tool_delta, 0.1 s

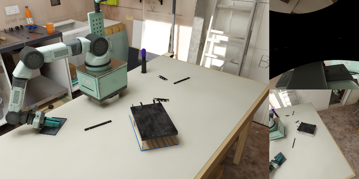R -464 816 1061, 90 39 17, -18 0 98, 13. Camera 838, -2 50 87, 100 3 0

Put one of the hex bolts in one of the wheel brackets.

hold
